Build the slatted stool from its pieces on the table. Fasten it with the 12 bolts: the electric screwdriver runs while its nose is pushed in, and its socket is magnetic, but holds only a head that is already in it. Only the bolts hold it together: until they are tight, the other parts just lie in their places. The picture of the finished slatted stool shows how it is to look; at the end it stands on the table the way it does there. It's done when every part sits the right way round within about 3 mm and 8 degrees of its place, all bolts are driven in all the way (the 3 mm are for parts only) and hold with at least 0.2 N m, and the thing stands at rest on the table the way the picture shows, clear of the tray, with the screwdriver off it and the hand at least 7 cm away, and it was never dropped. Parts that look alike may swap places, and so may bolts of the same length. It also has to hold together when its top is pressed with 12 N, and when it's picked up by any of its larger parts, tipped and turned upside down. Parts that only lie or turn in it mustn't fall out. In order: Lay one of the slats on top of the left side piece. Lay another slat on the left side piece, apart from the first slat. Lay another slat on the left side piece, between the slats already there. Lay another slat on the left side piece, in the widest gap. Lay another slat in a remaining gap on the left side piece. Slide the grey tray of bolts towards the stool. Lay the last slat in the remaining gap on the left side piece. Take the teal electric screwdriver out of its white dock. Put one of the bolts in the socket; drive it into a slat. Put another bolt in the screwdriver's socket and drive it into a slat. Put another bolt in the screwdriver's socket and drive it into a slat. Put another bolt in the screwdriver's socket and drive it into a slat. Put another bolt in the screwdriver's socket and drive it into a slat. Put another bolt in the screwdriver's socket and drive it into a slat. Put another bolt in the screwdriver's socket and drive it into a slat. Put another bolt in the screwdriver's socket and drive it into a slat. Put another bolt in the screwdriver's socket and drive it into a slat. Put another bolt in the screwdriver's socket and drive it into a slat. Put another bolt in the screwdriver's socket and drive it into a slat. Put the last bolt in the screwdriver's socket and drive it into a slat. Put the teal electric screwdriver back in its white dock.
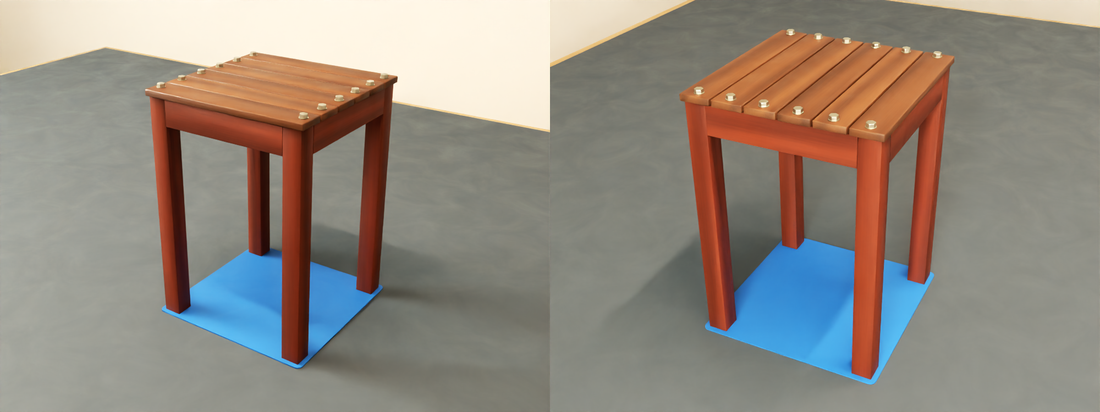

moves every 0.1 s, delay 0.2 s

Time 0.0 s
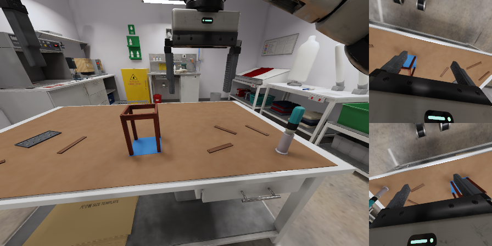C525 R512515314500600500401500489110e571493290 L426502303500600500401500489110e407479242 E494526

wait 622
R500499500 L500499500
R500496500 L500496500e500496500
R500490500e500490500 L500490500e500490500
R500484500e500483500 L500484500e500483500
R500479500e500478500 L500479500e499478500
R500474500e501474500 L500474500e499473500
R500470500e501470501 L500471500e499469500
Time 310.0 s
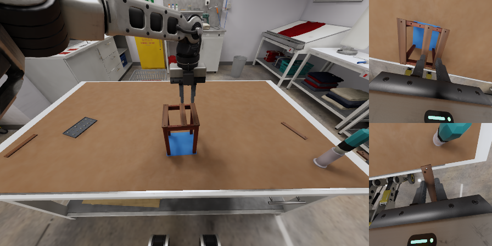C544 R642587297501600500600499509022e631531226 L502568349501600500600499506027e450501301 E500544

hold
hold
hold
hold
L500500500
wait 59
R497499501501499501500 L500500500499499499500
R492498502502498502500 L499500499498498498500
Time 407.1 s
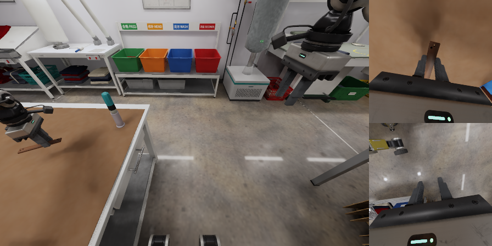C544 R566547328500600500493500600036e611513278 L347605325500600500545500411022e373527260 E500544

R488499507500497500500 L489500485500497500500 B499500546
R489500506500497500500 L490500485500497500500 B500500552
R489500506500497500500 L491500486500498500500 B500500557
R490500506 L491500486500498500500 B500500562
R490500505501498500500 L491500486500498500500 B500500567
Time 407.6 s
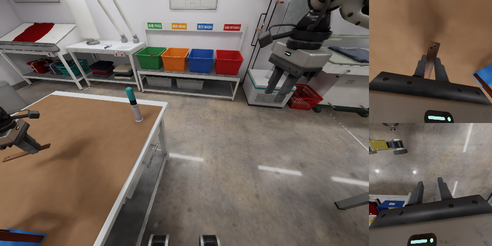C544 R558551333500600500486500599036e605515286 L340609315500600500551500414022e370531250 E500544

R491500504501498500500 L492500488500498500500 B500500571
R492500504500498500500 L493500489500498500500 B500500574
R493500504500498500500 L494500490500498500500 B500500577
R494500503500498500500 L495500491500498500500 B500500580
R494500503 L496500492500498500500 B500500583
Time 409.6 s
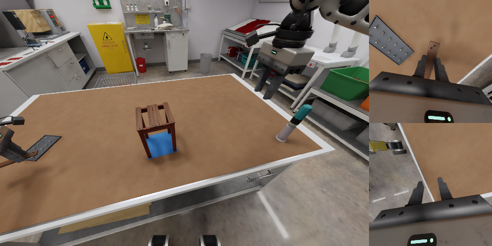C544 R553550337500600500480500598036e604514290 L337608303501600500557499418022e372531244 E500544

R510500495500502500500 L508500513500503500500 B500500546
R510500495500502500500 L509500514500503500500 B500500540
R511500494500503500500 L510500514500503500500 B500500533
R511500493500503500500 L510500515500503500500 B500500527
R511500493500503500500 L511500515500503500500 B500500520
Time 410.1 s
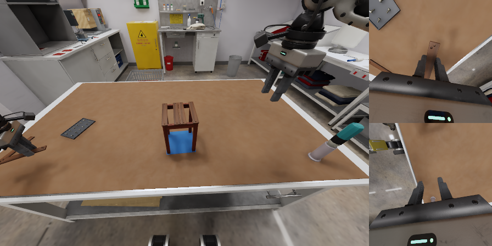C544 R563549334500600500487500599036e610515284 L344607317500600500550500413022e374530255 E500544

R511500493500503500500 L511500516500503500500 B500500514
R512500493500503500500 L511500516500503500500 B500500507
R512500493500503500500 L511499515500503500500
R510501493500503500500 L511500513
R506500495 L507500509500501500500
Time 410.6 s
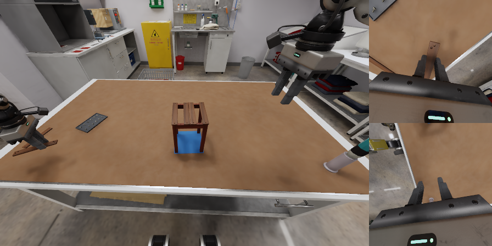C544 R570548328500600501496499600036e615515274 L351607329500600500542500409022e377530266 E500544

R503500498 L503500505500501500500
R501500499
hold
L500500500
hold
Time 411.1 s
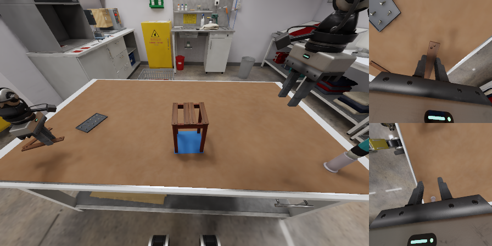C544 R573549326500600501498499600036e617516272 L354607333500600500540500409022e379530268 E500544

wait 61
L501499500
R497500500501499502500 L506497500501501498500
R493500501503498504500 L513495500503503497500
R489501501504496507500 L523491500505505494500
R485501502506494510505 L532487501507507492500
R481500503508493513500 L541483501509509490500
R479500504508492515500 L547481500510511489500
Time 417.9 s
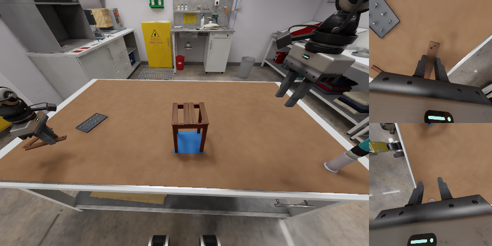C544 R569549326492600505494495600036e618517270 L361604333507600505535502407022e375529262 E500544

R477499504509492515497 L549479500510511488500
R476499504509492515500 L550480500510511487500
R476499504509491515500 L550480499510511487500
R476499503509491516500 L550480497510511487500
R476498503509492516500 L550480498510510488500
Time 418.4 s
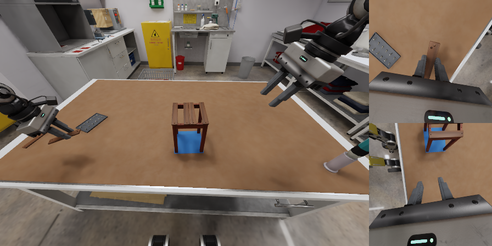C544 R557549328465592517483476596038e621522266 L387593333529594519518515403022e371528250 E500544

R476497503509492515503 L550479498510510488500
R476498502509492515500 L550479498510511487500
R477498501509492515500 L550479497510511487500
R478498501509492515500 L550479497510511488500
R477498502509491516500 L549478498511511488500
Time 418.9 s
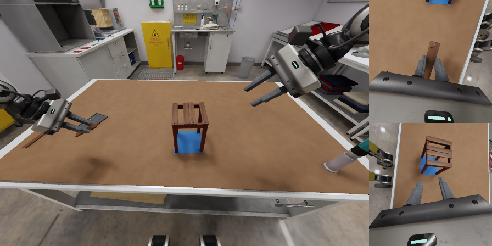C544 R544548329438575524479455587041e623527263 L414582332554580528504530405022e370529246 E500544

R477497502508491516500 L549478498511511488500e501497506
R478497501508492515504 L548479497510511488500
R479497501509492515500 L547479496510511487500
R478497501509492515500 L547478496510511487500
R478496501509492515497 L547476497510511488500
